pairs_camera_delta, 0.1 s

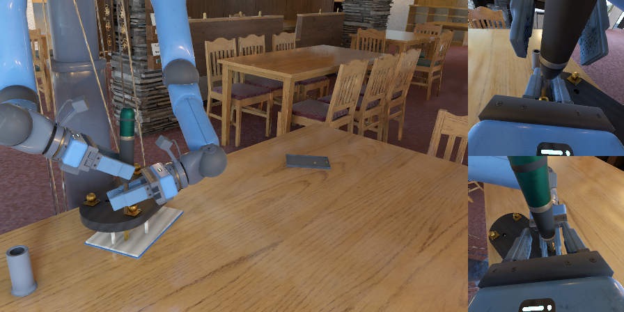R -231 20 877, 76 34 55, 47 30 -83, 62. L -249 91 891, -88 36 -30, -41 -29 86, 23. Base. Camera 573, 3 -92 -38

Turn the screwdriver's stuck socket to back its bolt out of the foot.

R: position x=+0 y=+0 z=+0 | L: position x=+0 y=+0 z=+0 grip=-23 | base forward=+0 left=+0 turn_left=+0.0
